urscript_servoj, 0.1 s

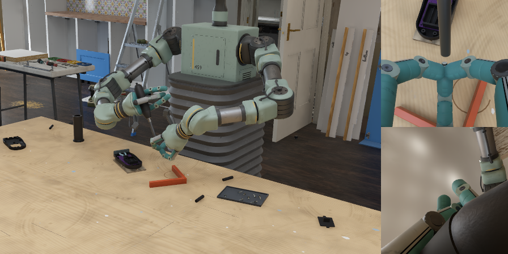R joints 55 24 -71 77 -25 81 -53, 454 49 290, -35 83 43, -94 -27 -22, 25, tips 0 27 135, 12 12 156, -14 8 155. L joints 67 41 -82 87 -77 67 -151, 497 76 101, -13 -76 -63, -91 -16 38, 0, tips 0 8 132, 6 -4 132, -6 -3 131. Torso joints 352. Base. Camera 1780 1125 689, -78 -56 -29, -59 81 3
servoj([0.9603, 0.4161, -1.2312, 1.3411, -0.4445, 1.4141, -0.9275]) # right
rq_move(211) # right
set_thumb([0.000, 0.027, 0.135]) # right
set_index([0.012, 0.012, 0.156]) # right
set_middle([-0.014, 0.008, 0.155]) # right
servoj([1.1672, 0.7116, -1.4368, 1.5174, -1.3484, 1.1682, -2.6315]) # left
rq_move(255) # left
set_thumb([0.000, 0.008, 0.132]) # left
set_index([0.006, -0.004, 0.132]) # left
set_middle([-0.006, -0.003, 0.131]) # left
set_torso([0.352])
set_base([0.000, 0.000, 0.0000])

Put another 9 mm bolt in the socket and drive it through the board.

servoj([0.9656, 0.4188, -1.2332, 1.3443, -0.4466, 1.4099, -0.9234]) # right
rq_move(206) # right
set_thumb([0.003, 0.035, 0.127]) # right
set_index([0.012, 0.009, 0.155]) # right
set_middle([-0.014, 0.004, 0.154]) # right
servoj([1.1644, 0.7112, -1.4372, 1.5182, -1.3492, 1.1653, -2.6307]) # left
set_thumb([0.000, 0.005, 0.130]) # left
set_index([0.003, -0.002, 0.129]) # left
set_middle([-0.003, -0.002, 0.129]) # left
set_base([0.000, 0.000, 0.0003])
